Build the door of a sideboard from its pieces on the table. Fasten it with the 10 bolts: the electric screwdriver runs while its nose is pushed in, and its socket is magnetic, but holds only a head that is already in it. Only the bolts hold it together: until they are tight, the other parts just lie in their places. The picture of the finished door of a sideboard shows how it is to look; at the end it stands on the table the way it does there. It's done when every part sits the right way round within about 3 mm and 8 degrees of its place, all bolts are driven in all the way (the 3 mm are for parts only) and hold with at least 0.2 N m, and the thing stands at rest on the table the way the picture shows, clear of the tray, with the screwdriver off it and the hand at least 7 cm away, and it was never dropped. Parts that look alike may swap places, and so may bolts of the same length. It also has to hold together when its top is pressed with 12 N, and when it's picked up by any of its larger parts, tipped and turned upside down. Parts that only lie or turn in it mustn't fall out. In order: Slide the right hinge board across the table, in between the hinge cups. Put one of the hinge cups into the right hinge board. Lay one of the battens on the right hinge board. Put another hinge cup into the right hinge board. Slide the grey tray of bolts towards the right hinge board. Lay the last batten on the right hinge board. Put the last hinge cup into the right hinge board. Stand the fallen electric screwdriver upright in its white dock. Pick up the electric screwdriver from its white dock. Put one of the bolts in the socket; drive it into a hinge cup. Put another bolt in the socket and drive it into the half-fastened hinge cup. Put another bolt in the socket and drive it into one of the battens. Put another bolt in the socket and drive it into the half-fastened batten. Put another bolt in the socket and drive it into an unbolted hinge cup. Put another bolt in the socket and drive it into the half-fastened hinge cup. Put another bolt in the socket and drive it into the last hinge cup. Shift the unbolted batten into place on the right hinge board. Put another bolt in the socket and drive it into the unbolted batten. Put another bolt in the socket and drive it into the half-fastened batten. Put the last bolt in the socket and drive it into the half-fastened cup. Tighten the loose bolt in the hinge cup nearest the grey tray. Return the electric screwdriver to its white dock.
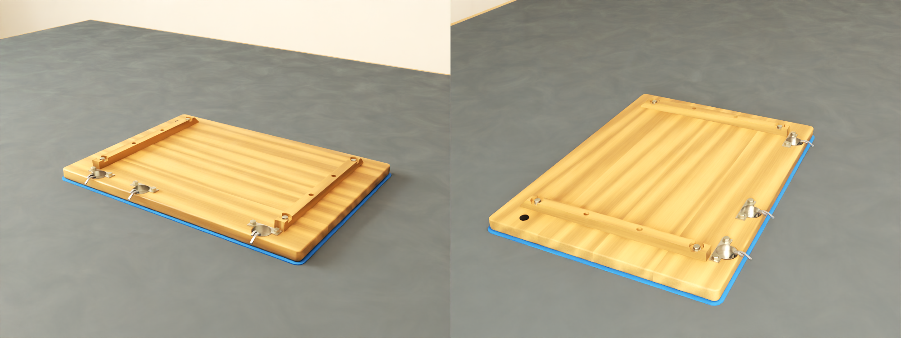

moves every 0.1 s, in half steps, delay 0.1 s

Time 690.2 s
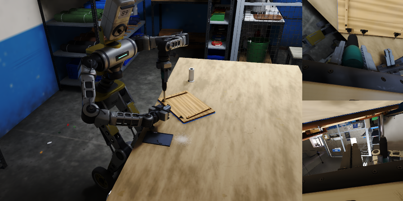C531 R523706574559514580419500559002e422678522 L518682614500600499533499406036e551639677

hold
hold
hold
hold
hold
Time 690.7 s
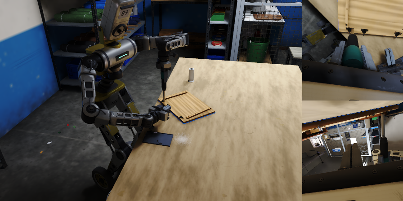C531 R523706574559514580419500559002e422678522 L517682614500600500533500406036e551639677

hold
hold
hold
hold
hold
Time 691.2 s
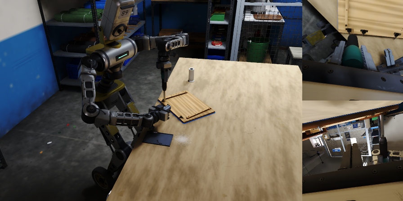C531 R523706574559514580419500559002e422678522 L518682614501600499533499406036e551639677

hold
hold
hold
hold
hold
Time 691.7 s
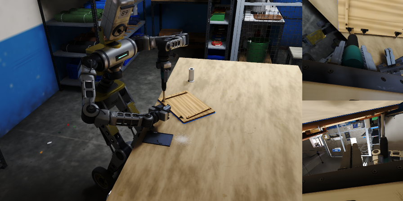C531 R523706574559514580419500559002e422678522 L517682614500600500533500406036e551639677

hold
hold
hold
hold
L500508500
